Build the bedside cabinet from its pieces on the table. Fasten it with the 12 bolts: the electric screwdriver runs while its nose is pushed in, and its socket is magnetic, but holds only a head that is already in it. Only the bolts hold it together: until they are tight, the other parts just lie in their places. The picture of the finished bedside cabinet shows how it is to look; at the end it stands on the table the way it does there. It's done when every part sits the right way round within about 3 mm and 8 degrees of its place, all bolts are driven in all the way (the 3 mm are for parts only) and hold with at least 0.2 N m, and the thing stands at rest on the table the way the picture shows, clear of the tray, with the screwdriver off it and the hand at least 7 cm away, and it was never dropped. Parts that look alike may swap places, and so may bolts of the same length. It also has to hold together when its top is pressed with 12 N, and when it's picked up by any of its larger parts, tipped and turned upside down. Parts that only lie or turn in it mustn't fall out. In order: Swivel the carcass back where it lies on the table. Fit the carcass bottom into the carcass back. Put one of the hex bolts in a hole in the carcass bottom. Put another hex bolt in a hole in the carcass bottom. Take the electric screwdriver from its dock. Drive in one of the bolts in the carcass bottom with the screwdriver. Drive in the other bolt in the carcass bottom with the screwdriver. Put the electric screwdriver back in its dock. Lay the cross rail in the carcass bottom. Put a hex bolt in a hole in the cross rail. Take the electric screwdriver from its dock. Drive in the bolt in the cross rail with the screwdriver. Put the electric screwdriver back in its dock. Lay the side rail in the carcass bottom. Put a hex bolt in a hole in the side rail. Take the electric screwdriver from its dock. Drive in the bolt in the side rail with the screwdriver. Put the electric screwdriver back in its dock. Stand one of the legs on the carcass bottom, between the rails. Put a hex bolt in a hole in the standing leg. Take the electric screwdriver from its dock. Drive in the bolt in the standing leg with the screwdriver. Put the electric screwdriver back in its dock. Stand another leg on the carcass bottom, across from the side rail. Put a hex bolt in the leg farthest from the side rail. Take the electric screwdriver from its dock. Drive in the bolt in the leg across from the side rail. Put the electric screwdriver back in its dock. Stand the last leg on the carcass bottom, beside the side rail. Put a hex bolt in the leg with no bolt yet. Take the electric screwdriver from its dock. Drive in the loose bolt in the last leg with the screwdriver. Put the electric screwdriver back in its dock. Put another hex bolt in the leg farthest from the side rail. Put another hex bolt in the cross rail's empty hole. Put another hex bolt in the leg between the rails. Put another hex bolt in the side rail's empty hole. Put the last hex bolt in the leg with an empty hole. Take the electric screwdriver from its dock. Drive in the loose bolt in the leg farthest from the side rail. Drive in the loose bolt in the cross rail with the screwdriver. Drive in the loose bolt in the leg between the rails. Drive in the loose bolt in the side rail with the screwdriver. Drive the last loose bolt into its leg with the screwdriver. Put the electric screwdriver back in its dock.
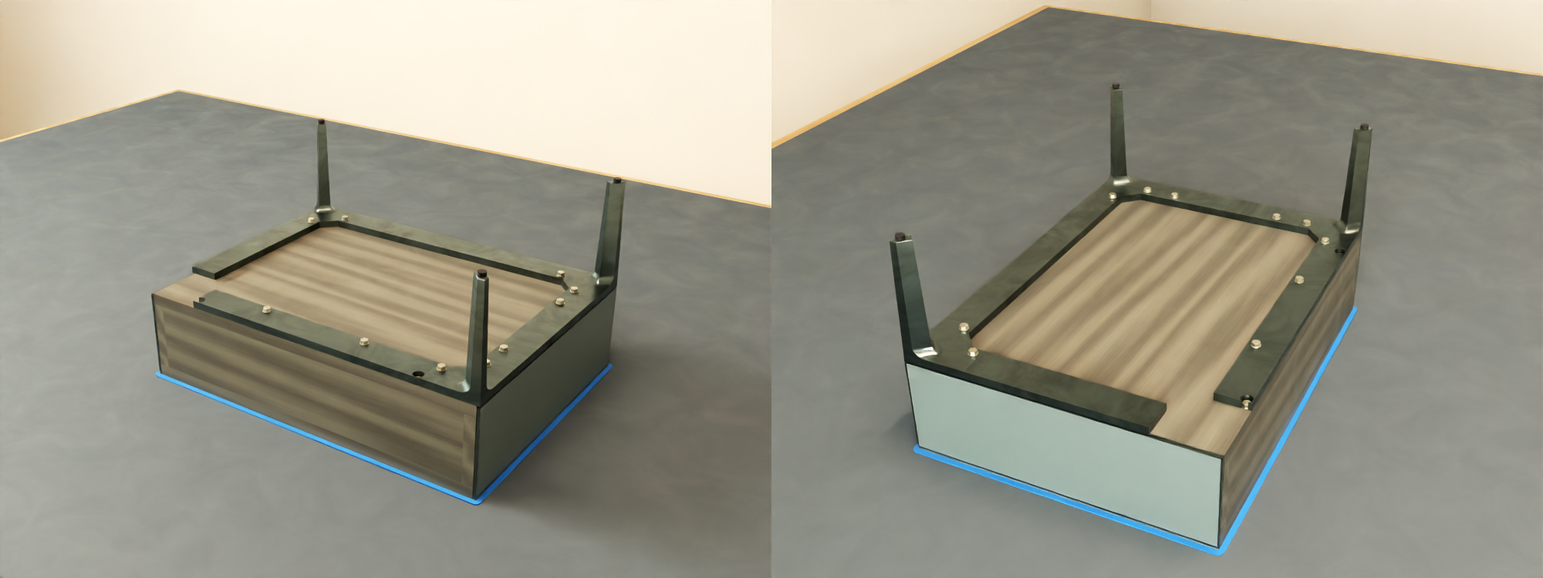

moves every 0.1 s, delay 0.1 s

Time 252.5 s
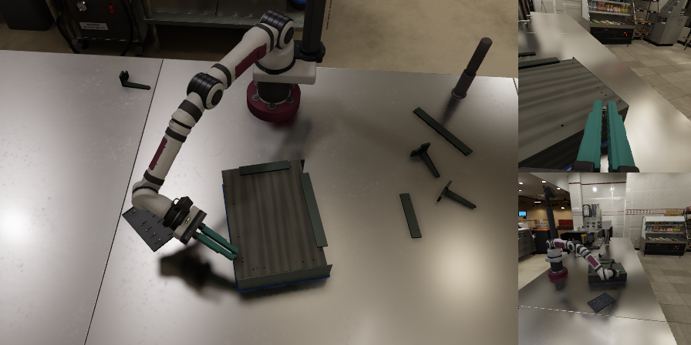C557 R488754353583534456454498411006

R500502500
hold
hold
R500500500
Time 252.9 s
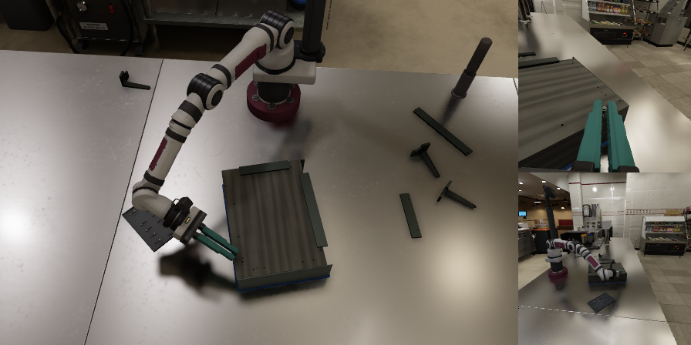C557 R488754353583533456454498411006

hold
hold
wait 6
R501499499
R501497499
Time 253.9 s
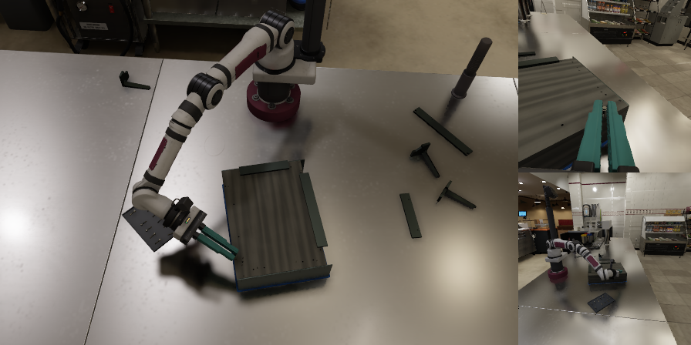C557 R488754353583534456454498411006

R501496499
hold
hold
R500502500
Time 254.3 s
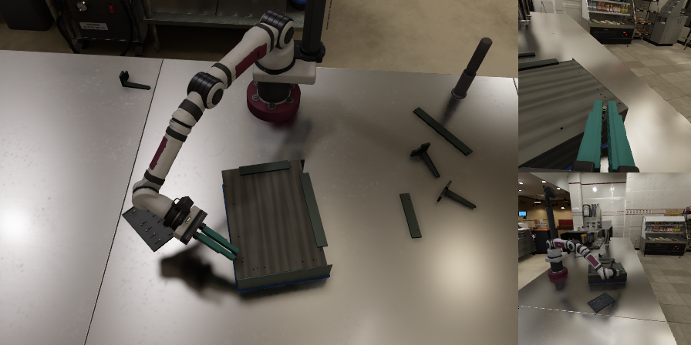C557 R488753353583534456454498411006

R500503500
R500503500
R500502500
R500502500
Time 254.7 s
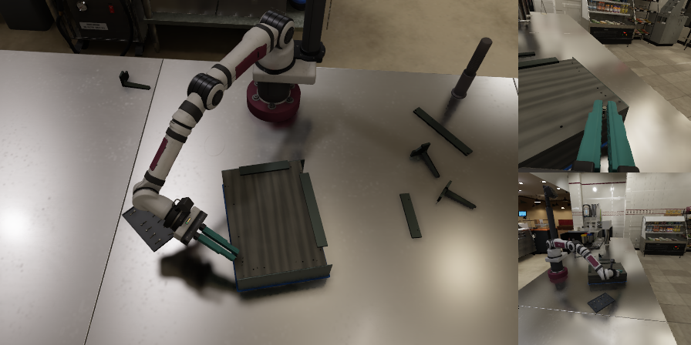C557 R488754353583534456454498411006

hold
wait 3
R499501501
R499503501
R498505501
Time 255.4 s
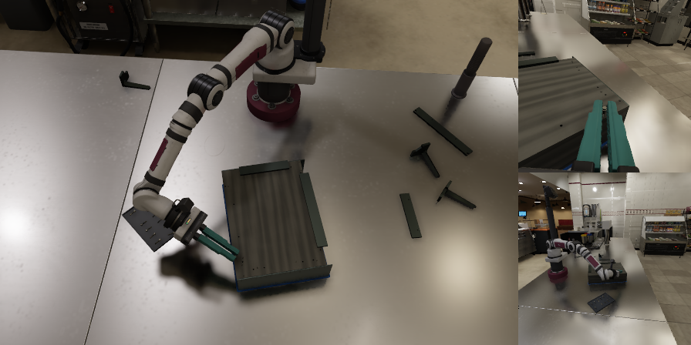C557 R488755353583533456454498411006

R499499500
hold
hold
hold
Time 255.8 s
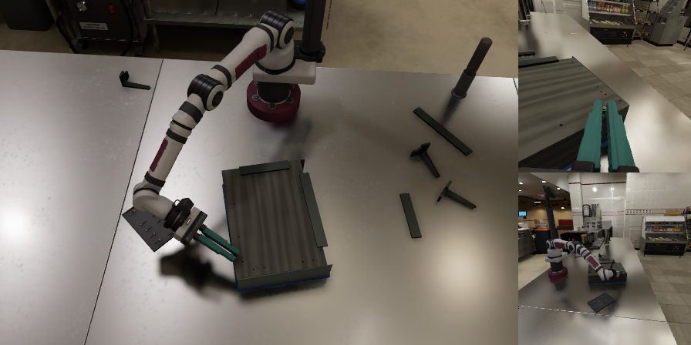C557 R488755353583534456454498411006

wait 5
R499500501
R498500501
hold
R498501501
R498502501
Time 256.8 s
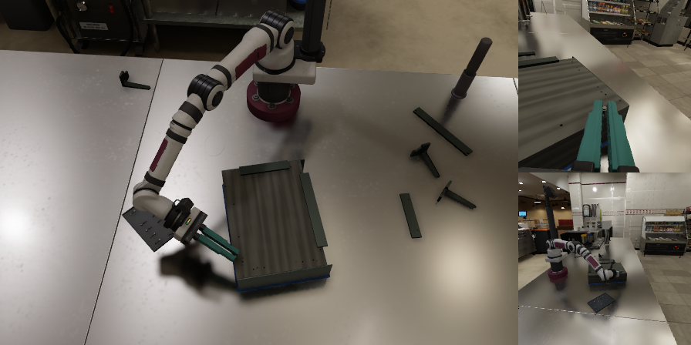C557 R488755353583533456454498411006

R498503501
R498503501
R499504501
R499504501
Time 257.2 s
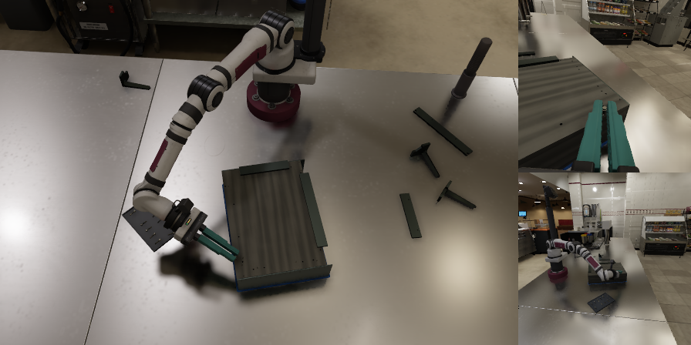C557 R488756353583533456454498411006

hold
hold
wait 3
R499501501501500500514
R499501501501500500507
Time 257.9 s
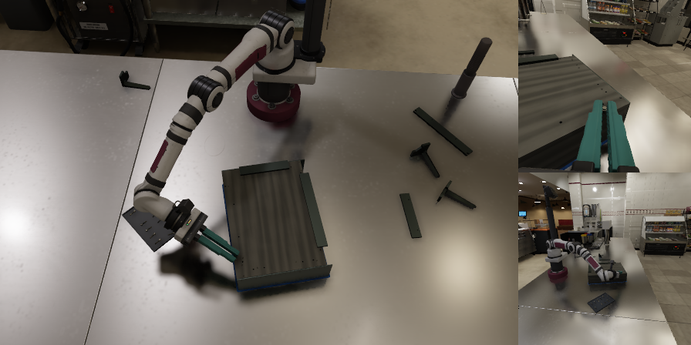C557 R488756353583533456454498411006

R499500501
hold
hold
hold
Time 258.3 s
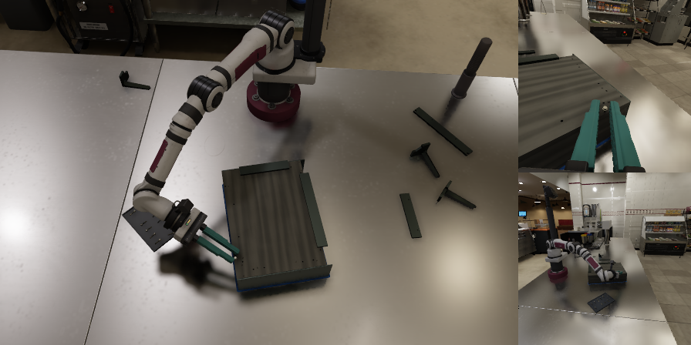C557 R488757353583534456453499411013

hold
hold
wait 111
R500497500
R500494499
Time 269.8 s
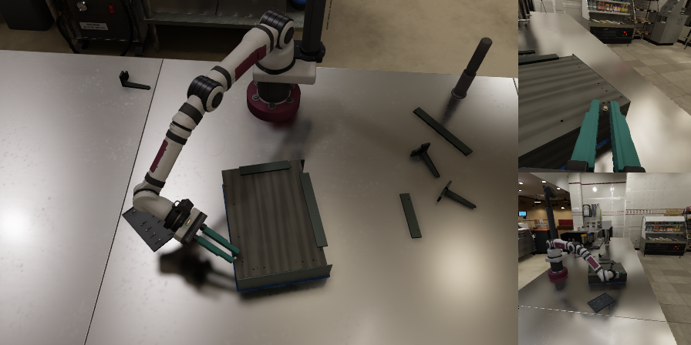C557 R488756353583534456454499411013

R499490500500499501500
R498488503500499503500
R495489506500499506500
R493492508500498509500
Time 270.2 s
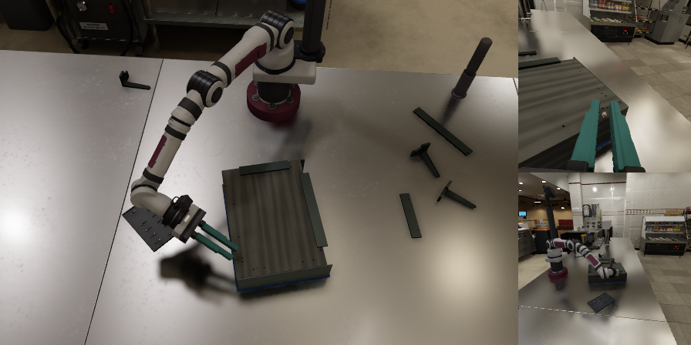C557 R487752354582537456454497411013

R488497510501496513500
R485502513502495516500
R482507516502494517500
R480509517501494518500
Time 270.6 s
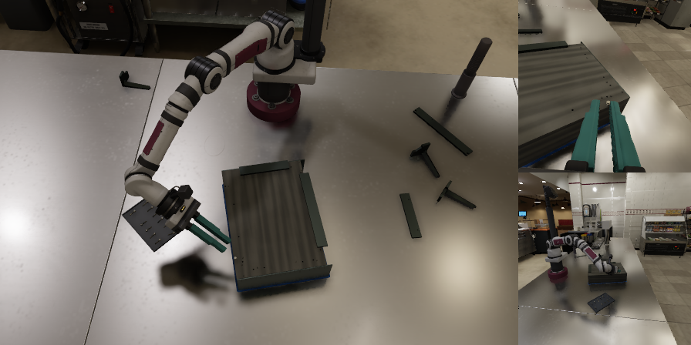C557 R482752359576552461460490409013

R478510517501494518500
R477510517501493518508
R476511517501492518500
R475512517502492518500
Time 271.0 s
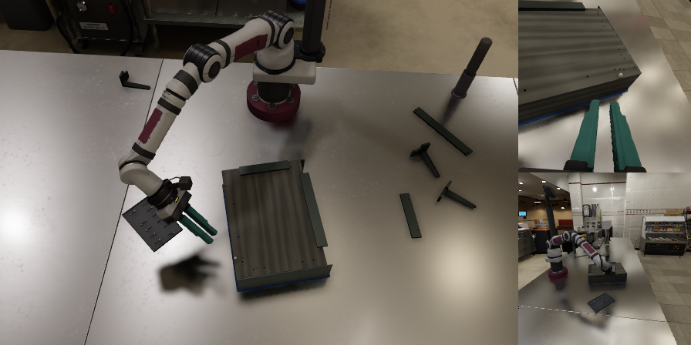C557 R472756366564570468472482406021

R473512517502492518500
R471512518501492518500
R470511519501491517500
R470510518501490517500
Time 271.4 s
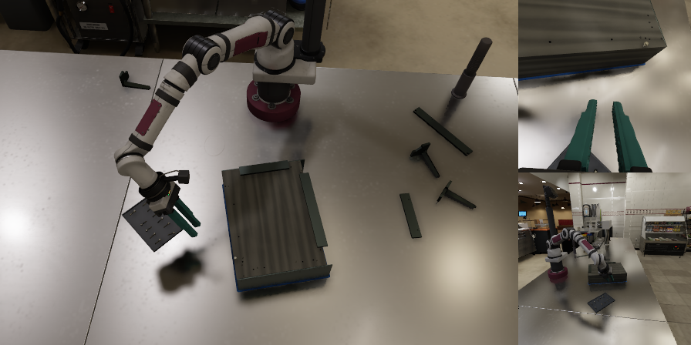C557 R460761373547585475488478403021

R471509517501490517500
R470508517502490517500
R470507517502490517500
R470505516501489516500
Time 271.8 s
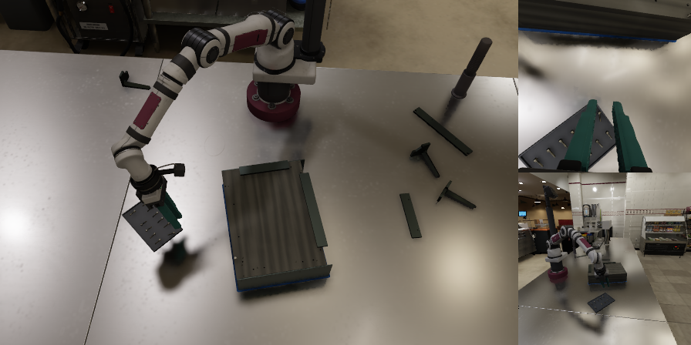C557 R448765381529594482508479403021

R470505515501488516500
R470505514502488516500
R470506514502489516500
R470507513502488515500
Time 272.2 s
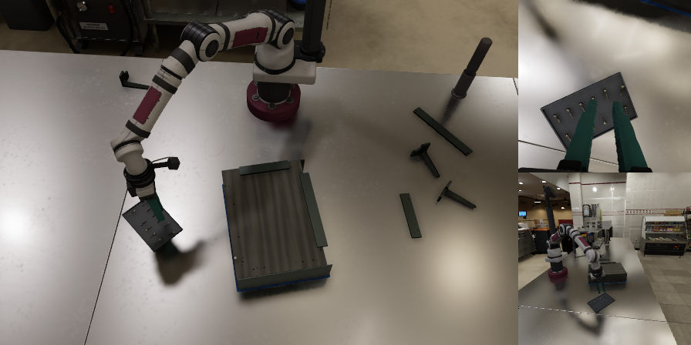C557 R434767388507599487530485406021

R472508513502487515500
R473508512502488514500
R476507509501489513500
R479506507501490511500
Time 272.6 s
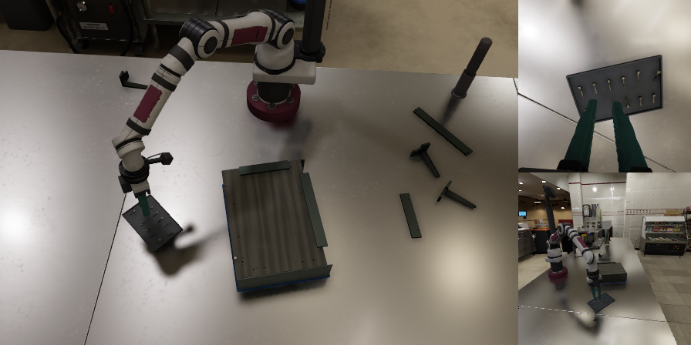C557 R422770393490599489548495413021

R484505505501493508500
R489504504501495506500
R494503502
hold
